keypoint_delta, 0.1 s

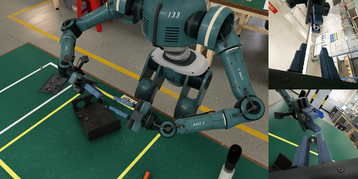R -142 668 743, 73 10 -68, -43 -70 -56, 15. L -80 664 690, -90 -28 35, -44 71 -56, 27. Base. Camera 867, -1 65 76, 100 1 0

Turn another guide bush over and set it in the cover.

R498488507484536501501559514 L520484493498543501488545510 B500500500
